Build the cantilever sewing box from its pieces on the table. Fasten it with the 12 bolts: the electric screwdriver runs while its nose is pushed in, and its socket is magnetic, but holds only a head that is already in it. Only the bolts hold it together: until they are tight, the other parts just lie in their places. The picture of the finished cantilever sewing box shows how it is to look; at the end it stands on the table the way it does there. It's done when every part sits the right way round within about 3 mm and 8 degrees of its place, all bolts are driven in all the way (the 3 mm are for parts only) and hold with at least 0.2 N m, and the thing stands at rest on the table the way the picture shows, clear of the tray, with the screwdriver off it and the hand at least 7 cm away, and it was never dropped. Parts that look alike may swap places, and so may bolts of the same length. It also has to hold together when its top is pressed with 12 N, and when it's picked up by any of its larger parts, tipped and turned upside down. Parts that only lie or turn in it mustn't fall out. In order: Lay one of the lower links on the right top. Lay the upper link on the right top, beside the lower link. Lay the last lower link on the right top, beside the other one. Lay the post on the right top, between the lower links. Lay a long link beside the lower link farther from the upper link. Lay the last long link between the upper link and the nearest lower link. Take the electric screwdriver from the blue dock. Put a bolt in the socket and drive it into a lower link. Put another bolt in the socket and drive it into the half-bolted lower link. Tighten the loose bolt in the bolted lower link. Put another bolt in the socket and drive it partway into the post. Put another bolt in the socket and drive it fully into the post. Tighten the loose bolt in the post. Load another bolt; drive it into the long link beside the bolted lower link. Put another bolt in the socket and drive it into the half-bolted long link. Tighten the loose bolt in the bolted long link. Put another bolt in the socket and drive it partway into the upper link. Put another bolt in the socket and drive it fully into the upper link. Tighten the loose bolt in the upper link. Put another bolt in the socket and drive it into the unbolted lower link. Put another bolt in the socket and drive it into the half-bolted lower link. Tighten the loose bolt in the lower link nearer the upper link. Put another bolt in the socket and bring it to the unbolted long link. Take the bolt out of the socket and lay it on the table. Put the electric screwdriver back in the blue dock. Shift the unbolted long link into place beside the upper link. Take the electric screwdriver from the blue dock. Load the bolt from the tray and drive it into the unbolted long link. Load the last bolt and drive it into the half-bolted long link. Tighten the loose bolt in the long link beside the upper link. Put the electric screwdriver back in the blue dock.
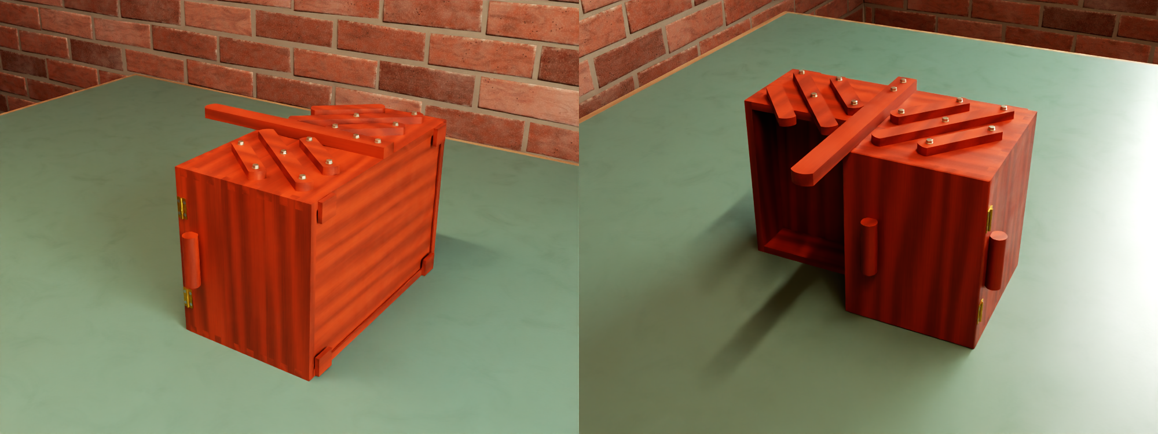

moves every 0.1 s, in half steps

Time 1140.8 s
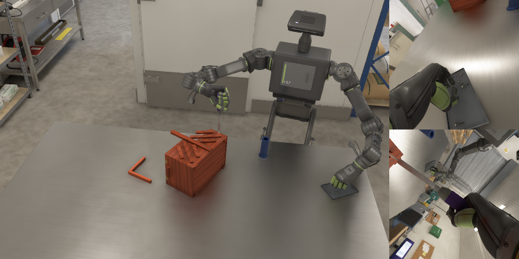C537 R535737611534513407593510535000t535564603i520537569m505535569r491532564l479538555e518753710 L671828584496599510592500540000t517464607i519442607m506456574r490460566l479461560e727793653

Rt498503499r500511488l501500500
hold
Rm501508490
Rt499502499
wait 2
Rr499510488
Rm500508490
hold
Ri501507488
hold
Rr498510488
hold
Rm499508490
hold
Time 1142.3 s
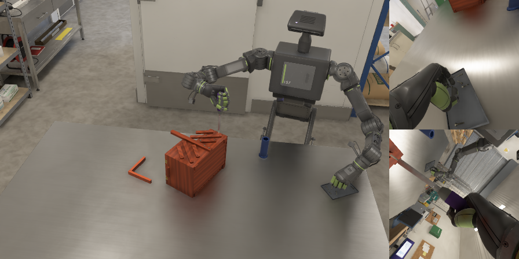C537 R535737611534513407593510535000t535564603i520537569m505535569r490532564l479538555e518753710 L671828584496599510591500540000t517464607i519442607m506456574r490460566l479461560e727793653

hold
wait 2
Rr499511489
hold
Rm500508491
hold
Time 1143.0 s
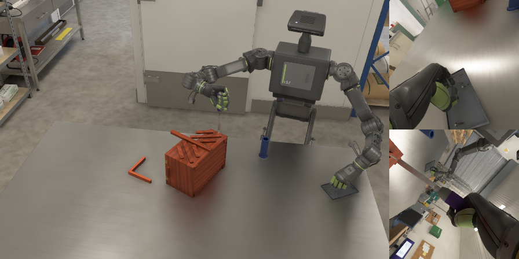C537 R535737611534513407593510535000t535564603i520537569m505535569r490532564l479538555e518753710 L671828584496599510591500540000t517464607i519442607m506456574r490460566l479461560e727793653

Rr500511488
Rm501508490l500500499
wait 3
R504498502i501508489
R504500499
R505502496l501500501
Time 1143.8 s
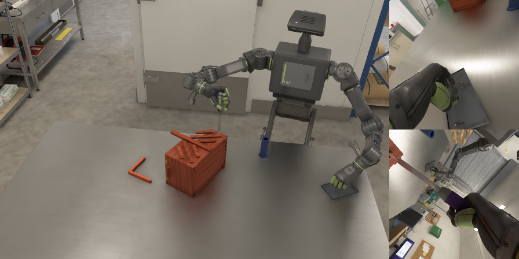C537 R536738610534513407593510535000t535564603i520537569m506535569r491532564l479538554e519753710 L671828584496599510592500540000t517464607i519442607m506456574r490460566l479461560e727793653

R505502493r499511489
R505500493
R505498496t499503498m500508491
hold
R503498503r498510488
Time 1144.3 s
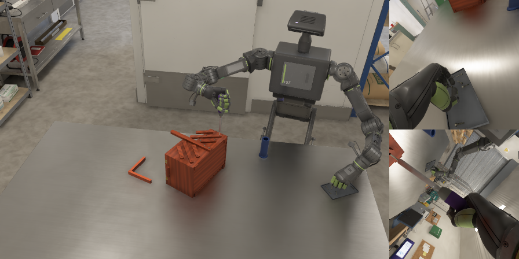C537 R536739609534513407593510535000t535564603i520537569m506536569r491532564l479538555e519753709 L671828584496599510592500540000t517464607i519442607m506456574r490460566l479461560e727793653

R503500503
Rt499504498m499508490
R501500502
Rt499504497
R503500503
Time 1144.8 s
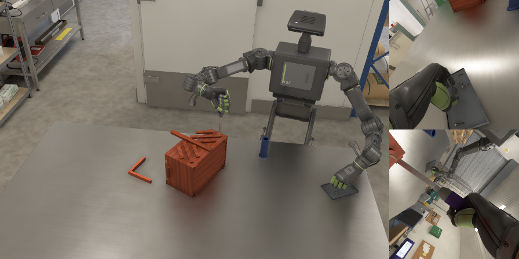C537 R536739609534513407593510535000t535565602i520537569m505536569r490532564l479538555e519754709 L671828584496599510592500540000t517464607i519442607m506456574r490460566l479461560e727793653

R503496503
Rt498504497
R501496502r500511488
Rm500508490
hold
Rm501508490
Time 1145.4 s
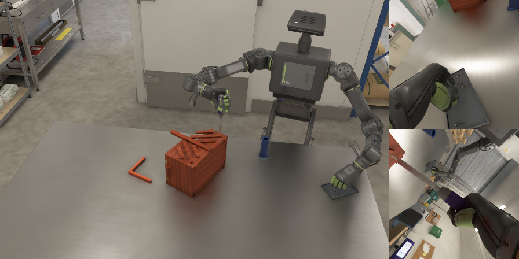C537 R536739609534513407593510535000t534565601i520537569m505535569r491532564l479538555e519754709 L671828584496599510591500540000t517464607i519442607m506456574r490460566l479461560e727793653

hold
Rt499504498
Ri502507488
Rl500501500
Rt499503499
Rt499501500
hold
Rr498510488l500499500
hold
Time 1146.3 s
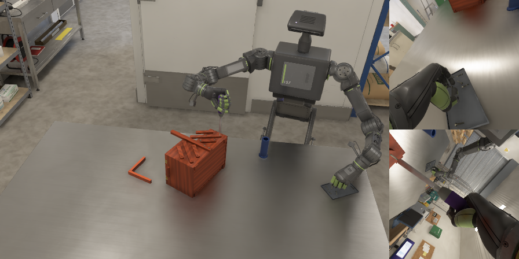C537 R536739609534513407593510535000t535564603i520537569m506535569r491532564l479539555e519754709 L671828584496599510592500540000t517464607i519442607m506456574r490460566l479461560e727793653

Rm499508490
Ri501507488
Rt499502499
hold
Rr499511489
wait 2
Rm500509491
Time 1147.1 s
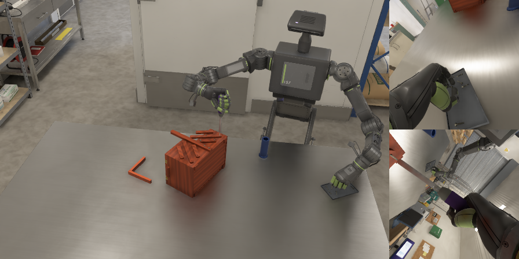C537 R536739609534513407593510535000t535564603i520537569m505535569r490532564l479538555e519754709 L671828584496599510591500540000t517464607i519442607m506456574r490460566l479461560e727793653

hold
hold
Rm501508491r500511489
Ri501508489
R501494504
R501492504
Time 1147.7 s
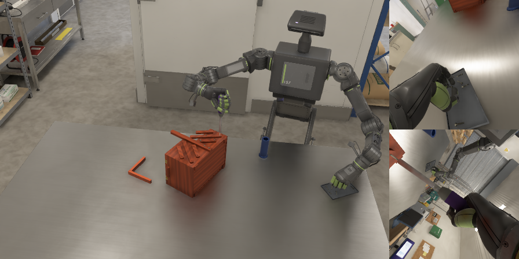C537 R536739609534513407593510535000t535564603i520537569m506536569r491532564l479538555e519754709 L671828584496599510591500540000t517464607i519442607m506456574r490460566l479461560e727793653

Rm500508490
hold
R501498502r499510488
R501500502
Rl500500499
R503500503t499503498
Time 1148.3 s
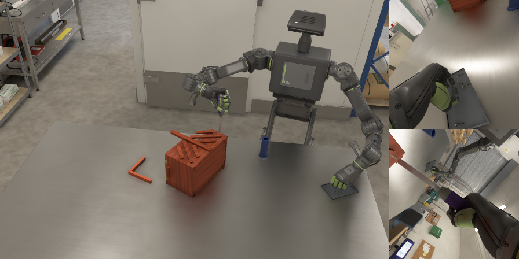C537 R536739609534513407593510535000t535564603i520537569m506535569r491532564l479538554e519753709 L671828584496599510591500540000t517464607i519442607m506456574r490460566l479461560e727793653

hold
R500500503
R500500503t498503498
R503502503t498504498l501500500
R503500503m499508490r498510488
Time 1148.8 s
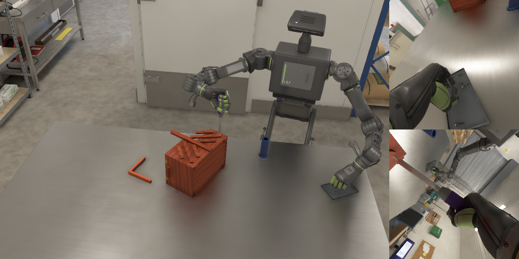C537 R536740609534513407593510535000t535564602i520537569m506535569r491532564l479538554e519754709 L671828584496599510592500540000t517464607i519442607m506456574r490460566l479461560e727793653

R503500503t499502499l501500501
R503502503t500501499
R501502502
R500500503
R503500503t499502499
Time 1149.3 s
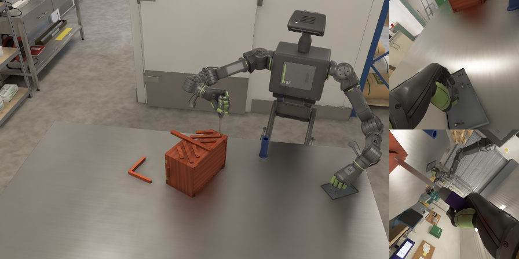C537 R536741609534513407593510535000t535564602i520537569m505535569r490532564l479538554e519755709 L671828584496599510591500540000t517464607i519442607m506456574r490460566l479461560e727793653

R503500503m500508490r499511489
Rt499503499
R500498503i501507488
Rt498503498
Rm501508490r500511488
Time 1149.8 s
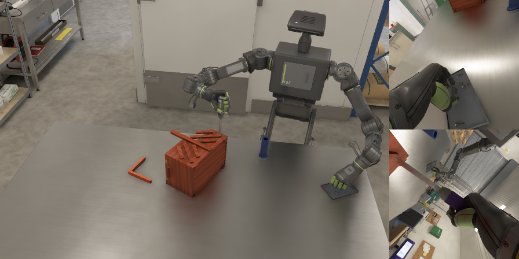C537 R536742609534513407593510535000t535564603i520537569m505535569r490532564l479538554e519755710 L671828584496599510591500540000t517464607i519442607m506456574r490460566l479461560e727793653

Rt499502499
R501496502501500502500
hold
hold
R503498503
R503502503
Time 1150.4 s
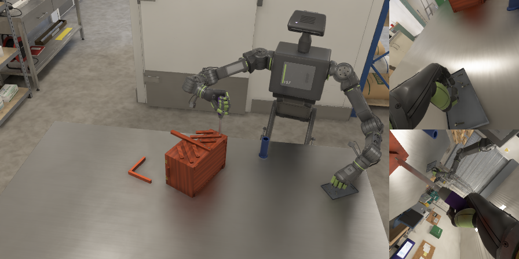C537 R536742609534513407593510535000t535564603i520537569m506535569r491532564l479538554e519755710 L671828584496599510591500540000t517464607i519442607m506456574r490460566l479461560e727793653

R501506502
R501508502m500508490r499510488
R501512502
hold
R500508500
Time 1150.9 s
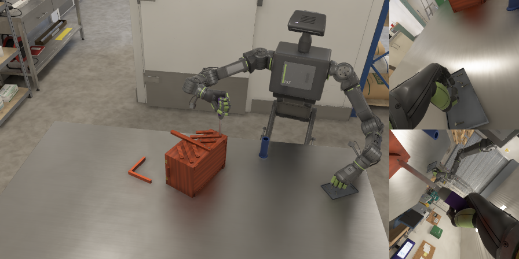C537 R536743609534514407593511535000t535564603i520537569m506535569r491532564l479538554e519755710 L671828584495599509591500540000t517464607i519442607m506456574r490460566l479461560e727793653

R500508500t499502498
Rt499502499
R501508502m500508491
R501510502t499502499r499511489
hold
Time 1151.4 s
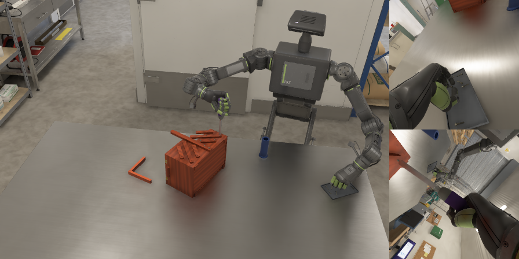C537 R537743609534514407593511535000t535564603i520537569m505535569r491532564l479538554e519755709 L671828584495599510592500540000t517464607i519442607m506456574r490460566l479461560e727793653

Rt499503498l501501500
hold
Rt499504498l500500501
Rt499502499
R500510500
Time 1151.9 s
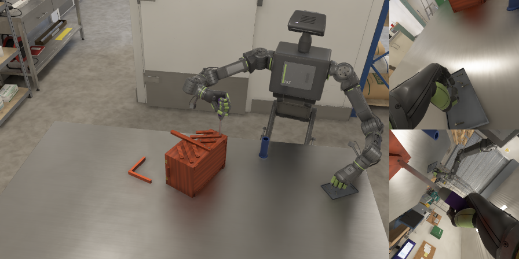C537 R537744608534514407593511535000t535564603i520537569m505535569r491532564l479538555e519755709 L671828584495599510592500540000t517464607i519442607m506456574r490460566l479461560e727793653

hold
Ri502507489
hold
Rl501500500
hold
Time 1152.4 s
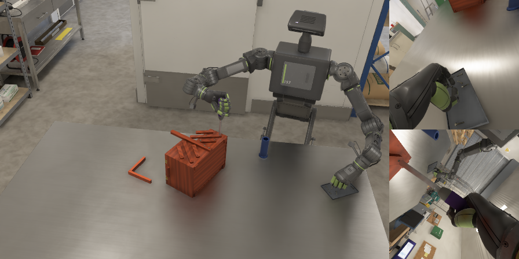C537 R537744608534514407593511535000t535564603i520537569m505535569r491532564l479538555e519755709 L671828584495599510592500540000t517464607i519442607m506456574r490460566l479461560e727793653

R500508503
R500510503
Rl500501499
hold
hold
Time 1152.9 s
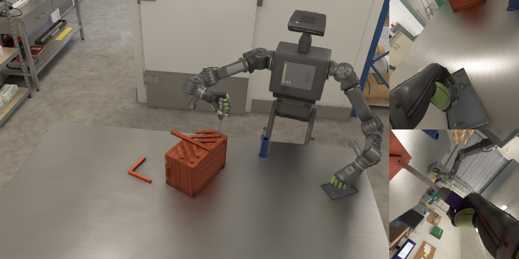C537 R537744608534514407593511535000t535564603i520537569m505535569r491532564l479538554e519756709 L671828584495599510591500540000t517464607i519442607m506456574r490460566l479461560e727793653

Rl501500500
hold
hold
Ri501508489
R498510501
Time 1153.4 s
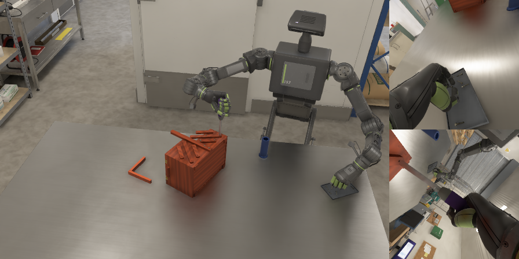C537 R537744608534514407593511535000t535564603i520537569m505535569r491532564l479538554e519756709 L671828584495599510591500540000t517464607i519442607m506456574r490460566l479461560e727793653

Rl501499500
hold
R501510502
hold
hold
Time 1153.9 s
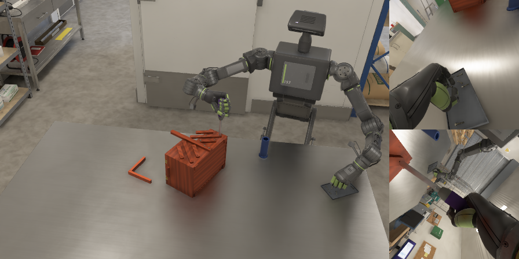C537 R537744608534514407593511535000t535564603i520537569m505535569r491532564l479538554e519756709 L671828584495599510591500540000t517464607i519442607m506456574r490460566l479461560e727793653

hold
hold
hold
hold
hold
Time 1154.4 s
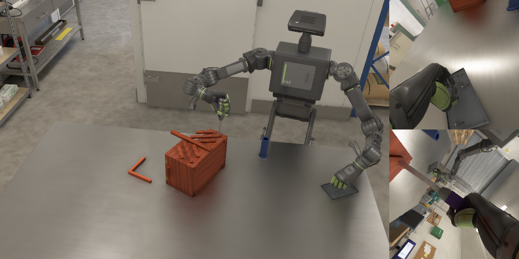C537 R537744608534514407593511535000t535564603i520537569m505535569r491532564l479538554e519756709 L671828584495599510591500540000t517464607i519442607m506456574r490460566l479461560e727793653

R498510501
Rl501500501
hold
hold
hold
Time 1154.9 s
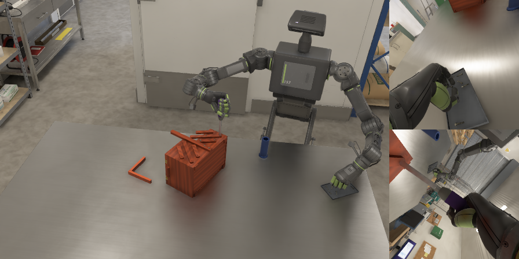C537 R537745608534514407593511535000t535564603i520537569m505536569r491532564l479538555e519756709 L671828584495599510591500540000t517464607i519442607m506456574r490460566l479461560e727793653

R501510502r498510488
hold
Rl501501500
hold
Rm500508490
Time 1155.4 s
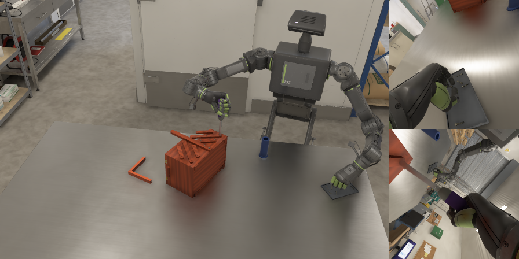C537 R537745608534514407593511535000t535564603i520537569m505535569r490532564l479538554e519756710 L671828584495599510591500540000t517464607i519442607m506456574r490460566l479461560e727793653

Rr499510488
hold
Rr500511488
hold
R498510501
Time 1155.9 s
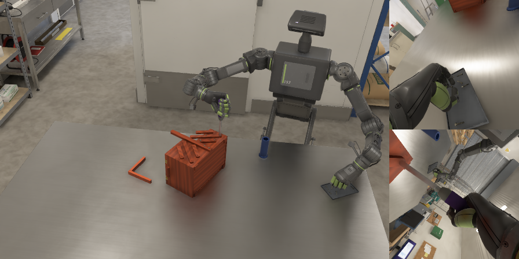C537 R537745608534514407593511535000t535564603i520537569m505535569r491532564l479538554e519756710 L671828584495599510591500540000t517464607i519442607m506456574r490460566l479461560e727793653

hold
Rl501500501
Ri501507488
hold
hold
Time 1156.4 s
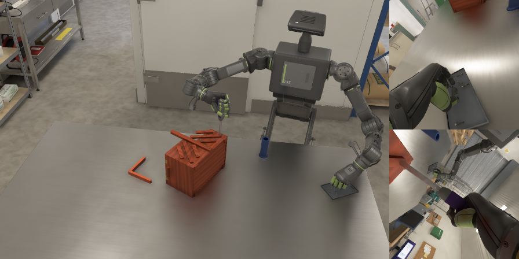C537 R537745608534514407593511536000t535564603i520537569m505536569r491532564l479538555e519756709 L671828584495599510591500540000t517464607i519442607m506456574r490460566l479461560e727793653

hold
Re506520498
hold
Rl501499500
hold
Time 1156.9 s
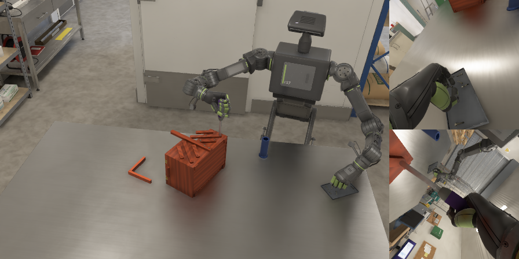C537 R537745608534514407593511535000t535564603i520537569m505535569r491532564l479538555e520758709 L671828584495599510591500540000t517464607i519442607m506456574r490460566l479461560e727793653

hold
hold
hold
R501508502l501500500
R501506502t499503498r499511489
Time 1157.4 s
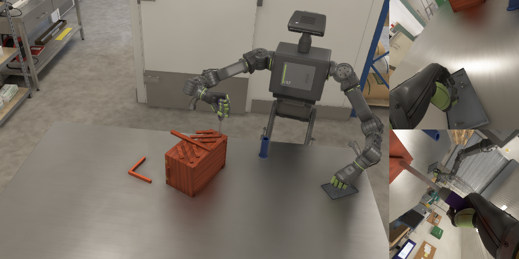C537 R537745608534514407593511535000t535564603i520537569m505535569r491532564l479538555e520758709 L671828584495599509591500540000t517464607i519442607m506456574r490460566l479461560e727793653

R500502503
R498500501t499504498
R500496503499502498500
R501494504t499502499i502507489
R501486504
